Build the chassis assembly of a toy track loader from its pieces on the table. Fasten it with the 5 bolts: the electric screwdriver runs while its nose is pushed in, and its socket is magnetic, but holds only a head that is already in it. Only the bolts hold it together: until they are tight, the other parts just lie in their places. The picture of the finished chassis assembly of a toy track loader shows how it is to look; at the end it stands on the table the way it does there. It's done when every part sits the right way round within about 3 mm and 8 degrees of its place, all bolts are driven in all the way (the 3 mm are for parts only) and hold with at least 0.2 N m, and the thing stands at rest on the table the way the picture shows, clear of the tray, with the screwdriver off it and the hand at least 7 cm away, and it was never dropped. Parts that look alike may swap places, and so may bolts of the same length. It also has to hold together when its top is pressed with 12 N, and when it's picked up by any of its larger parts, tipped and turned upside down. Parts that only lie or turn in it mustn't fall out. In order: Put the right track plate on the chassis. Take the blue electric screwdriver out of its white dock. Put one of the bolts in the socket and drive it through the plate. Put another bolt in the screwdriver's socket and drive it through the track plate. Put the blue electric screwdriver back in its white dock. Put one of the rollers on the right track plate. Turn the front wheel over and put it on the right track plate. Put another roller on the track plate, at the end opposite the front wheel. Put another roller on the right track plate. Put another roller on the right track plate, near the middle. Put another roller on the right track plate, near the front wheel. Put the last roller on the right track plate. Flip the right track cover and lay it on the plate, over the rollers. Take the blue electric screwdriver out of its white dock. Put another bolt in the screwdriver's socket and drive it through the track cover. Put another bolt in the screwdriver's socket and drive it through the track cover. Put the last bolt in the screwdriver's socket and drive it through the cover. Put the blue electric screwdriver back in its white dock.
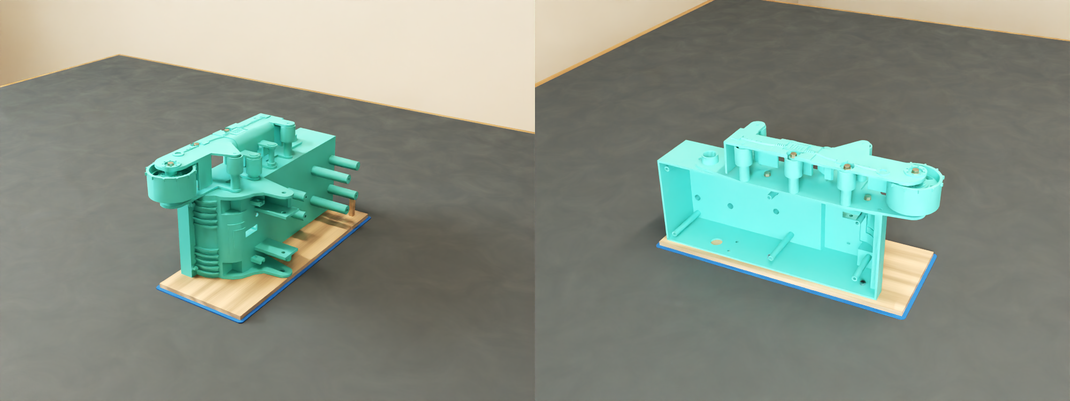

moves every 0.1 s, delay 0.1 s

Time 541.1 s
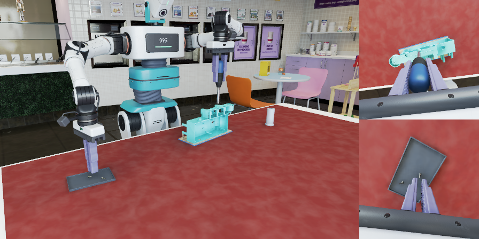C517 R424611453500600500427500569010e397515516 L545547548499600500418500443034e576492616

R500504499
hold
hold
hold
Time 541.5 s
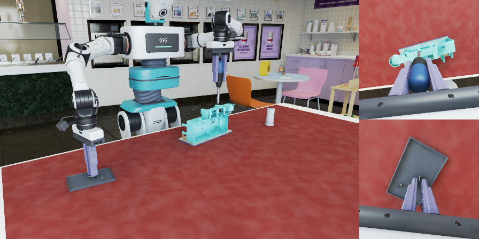C517 R424614452500600500427500569010e398516516 L545547548499600500418500443034e576492616

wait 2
R499502499
R499503499
R500503500
R501502500
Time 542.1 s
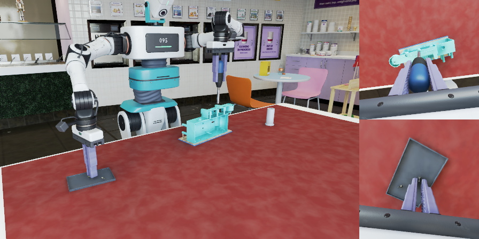C517 R424615452500600500427500569010e398517516 L545547548499600500418500443034e576492616

R500502500
R500503500
R499504500
R500500500
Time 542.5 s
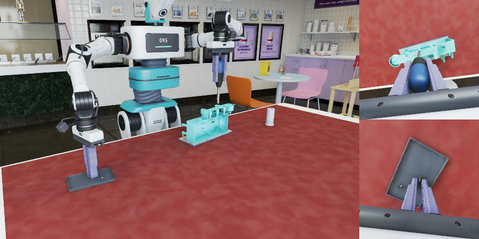C517 R424615452500600500427501569010e399517516 L545547548499600500418500443034e576492616

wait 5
R499500500500500500497
hold
hold
R500500501500501501506
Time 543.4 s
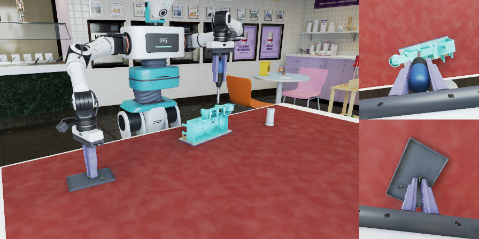C517 R424615452500600500427500569010e399517516 L545547548499600500418500443034e576492616

R501500500500501500497
R501500500500500500500
hold
hold
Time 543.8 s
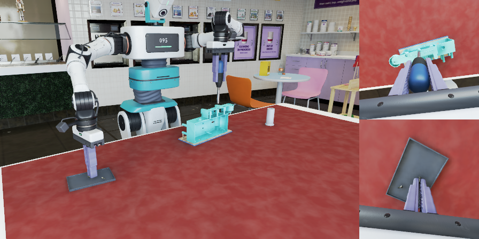C517 R424615452500600500428500569004e399517516 L545547548499600500418500443034e576492616

hold
hold
hold
R500500500500500500506
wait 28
R499498500
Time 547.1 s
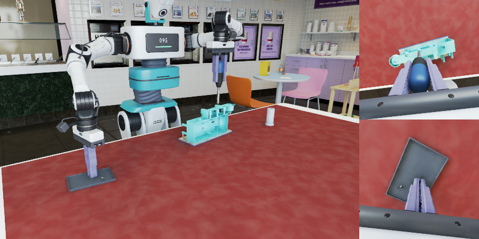C517 R424615452500600500428500569002e399517516 L545547548499600500418500443034e576492616

R500494501500499499500
R502490503500497499500
R505487506501494498500
R508484512503491495500
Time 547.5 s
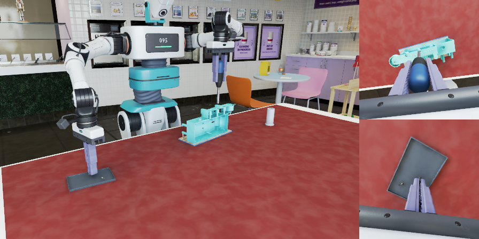C517 R424612453501600500425501567002e397515517 L545547548499600500418500443034e576492616

R512483519504486493500
R515485525504480490500
R519487529504476488500
R523490533504473486500
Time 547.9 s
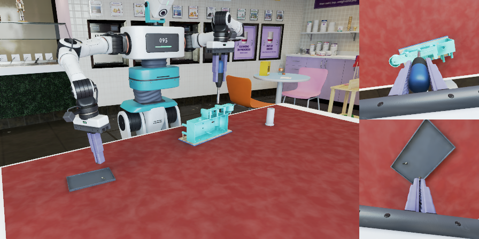C517 R430605462512599506412508546002e389512519 L545547548499600500418500443034e576492616

R525492536503472485500
R524494537502473484500
R524494537501473483500
R525494537500473482500
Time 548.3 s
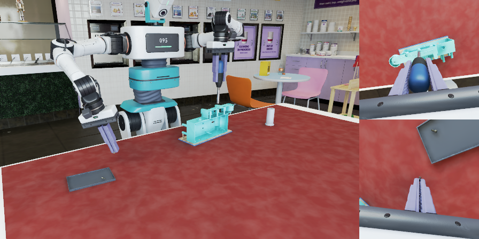C517 R441602478529594518404528507002e381512522 L545547548499600500418500443034e576492616

R525494537499474481500
R525494538497475480500
R524493538496476479500
R524492537495477479500
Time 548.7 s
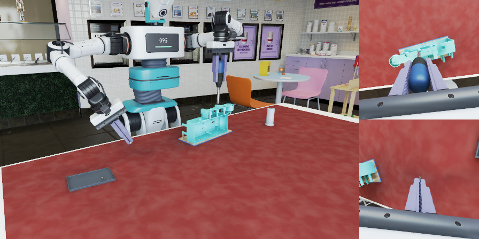C517 R452599495545584531421553469002e375514526 L545547548499600500418500443034e576492616

R525492537494477478500e493502505
R524492538493478477500
R524492537492480477500 L498499501
R524493537490481476500 L493498502
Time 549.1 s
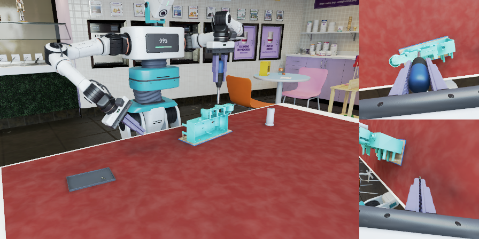C517 R462595512559570541458570442002e371515528 L545547548499600500418500443034e576492616

R523493537489482475500 L485499505
R522493536489483475500 L476499507
R522492536488484475500 L467499510
R522492536487485474500 L459499514
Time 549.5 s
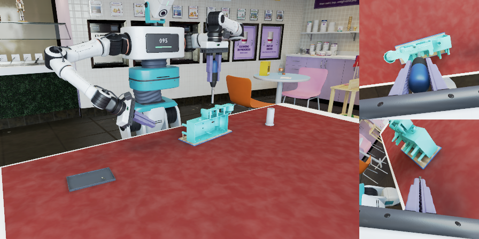C517 R473592528570553548502566425002e370519530 L537547551500600500418500443034e575492615

R522492535487487473500 L454499517
R522492535487489473500 L451499517
R522491535486490473500 L450499517
R522490534485492474500 L451499518
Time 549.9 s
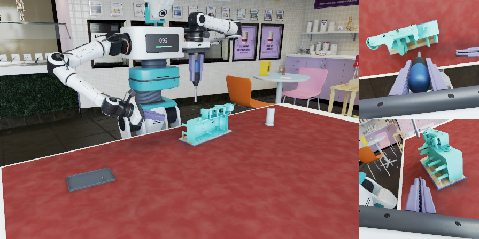C517 R482589544578532554540541418002e370526531 L516548557500600500418500443034e571490610

R521491533486494476500 L456500516
R520493529489495479500e509519502 L464503513
R518495524491496484500 L473506510
R515498518493498489500 L481507507
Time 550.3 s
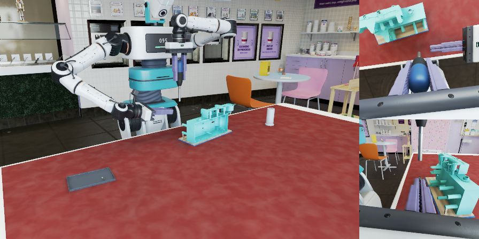C517 R491585558581515557557509418002e373535533 L498549564500600500418500443034e563488603

R511499512496499493500 L488506505
R507499507 L495505503
R504500503 L499503501
R502500502
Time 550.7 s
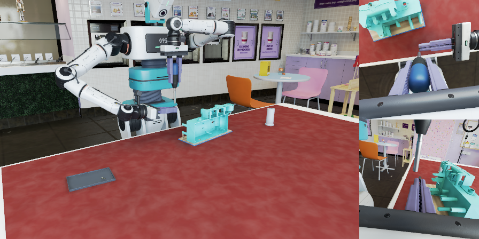C517 R496585563581511558558500419002e376540533 L494552566499600500418500443034e560489601

hold
hold
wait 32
L501500498
L502501496
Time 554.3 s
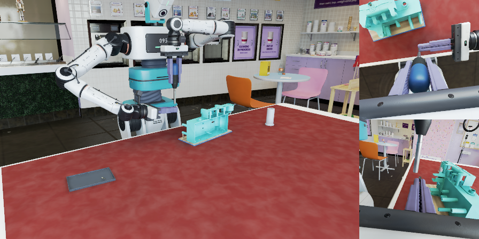C517 R496585563581511558558500419002e377540533 L494552566499600500418500443034e560489601

L503502494
L504503494
L503502496
L501502498
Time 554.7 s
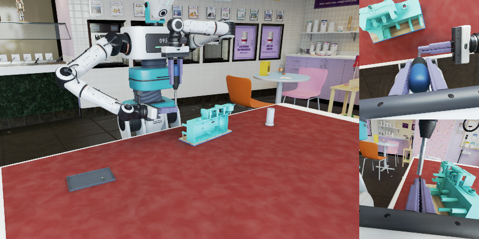C517 R496585563581511558558500419002e377540533 L495553563499600501418500443034e560490601

L499502499
L499502499
L500502500
L500502500
